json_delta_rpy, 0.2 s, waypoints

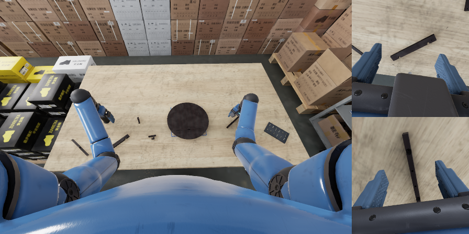R 544 -427 72, 0 0 -100, 77 63 0, 80. L 485 416 195, 1 0 -100, 0 -100 0, 94. Base. Camera 97 -1 894, 50 -1 -87, -2 -100 0

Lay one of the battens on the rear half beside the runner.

{"right": {"position": {"x": 0.2, "y": 0.0, "z": -6.3}, "grip": 0.43}, "base": {"forward": 0.0, "left": 0.1, "turn_left": 0.0}}
